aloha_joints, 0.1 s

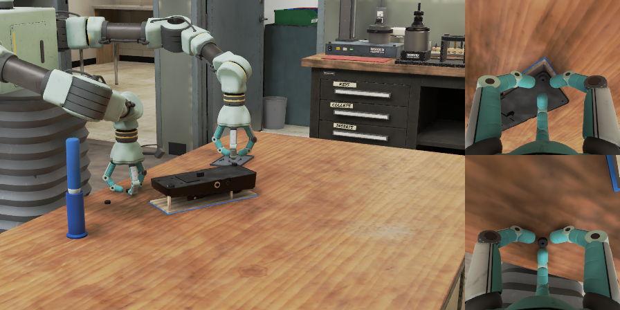R joints 75 5 -107 105 -137 91 3, 356 46 -1, 0 0 -100, -27 -96 0, 27, tips 0 -21 132, 19 11 132, -19 11 132. L joints 92 21 -114 62 -101 83 60, 621 176 91, 0 0 -100, 71 71 0, 28, tips 0 22 133, 19 -11 132, -19 -11 133. Torso joints 349. Base. Camera 1161 -1546 576, -29 92 -26, 95 30 0
[1.612, 0.360, -1.991, 1.089, -1.760, 1.455, 1.049, 0.20, 0.000, 0.022, 0.133, 0.019, -0.011, 0.132, -0.019, -0.011, 0.133, 1.314, 0.088, -1.874, 1.838, -2.393, 1.593, 0.056, 0.19, 0.000, -0.021, 0.132, 0.019, 0.011, 0.132, -0.019, 0.011, 0.132, 0.349, 0.000, 0.000, 0.000]

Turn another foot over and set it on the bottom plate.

[1.612, 0.359, -1.991, 1.088, -1.760, 1.456, 1.049, 0.20, 0.000, 0.022, 0.132, 0.019, -0.011, 0.132, -0.019, -0.011, 0.133, 1.317, 0.090, -1.873, 1.841, -2.390, 1.594, 0.056, 0.20, 0.000, -0.022, 0.133, 0.019, 0.011, 0.132, -0.019, 0.011, 0.133, 0.349, 0.000, 0.000, 0.000]
